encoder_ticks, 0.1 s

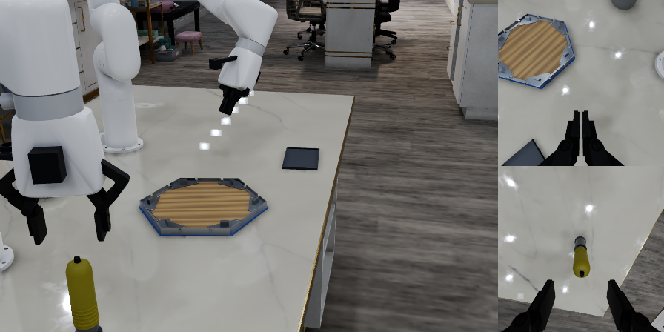R joints 65 -48 -73 111 -46 87 -105, 442 -586 270, 2 -1 -100, 96 28 1, 70. L joints -44 -3 38 131 26 74 -143, 410 276 165, -29 -43 -86, -82 57 0, 4. Camera 814 -1153 620, -22 89 -39, 97 23 -2
2782,1502,1217,3314,1526,3033,853,70,1543,2016,2484,3540,2341,2895,418,4

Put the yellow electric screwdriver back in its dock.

2791,1511,1227,3282,1539,3061,846,70,1543,2016,2484,3540,2341,2895,418,7
